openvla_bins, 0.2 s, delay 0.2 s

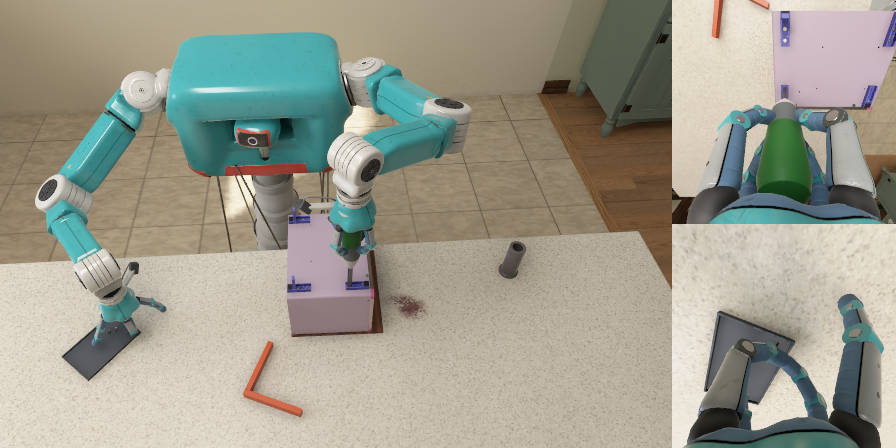R -472 232 1196, 1 65 76, 55 63 -55, 0, tips 0 -3 110, 75 0 122, 0 4 110, -82 0 119. L 31 37 989, 0 65 76, -74 -51 44, 28, tips 0 23 122, 21 0 122, 0 -18 122, -21 0 122. Base. Camera 1088, -1 -65 -76

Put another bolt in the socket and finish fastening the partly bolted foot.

128 128 128 128 128 128 0 128 128 128 128 128 128 128 128 128 128 128 128 128 123 122 128 128 128 26 128 128 128 128 128 127 128 128 128 128 128 127 128 128 128
